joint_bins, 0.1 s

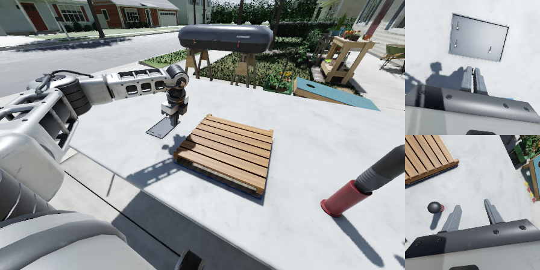R joints 97 61 -61 106 -90 87 -30, 490 -245 301, 56 26 -78, 82 -31 48, 52. L joints 87 57 -89 88 -105 94 119, 494 380 58, 4 24 -97, 100 -3 4, 6. Torso joints 281. Base. Head 28 40. Camera 115 40 404, 68 36 -64, 47 -88 0

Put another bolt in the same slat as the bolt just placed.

128 128 128 128 128 128 128 121 126 132 133 128 140 124 126 0 128 128 128 128 128 128
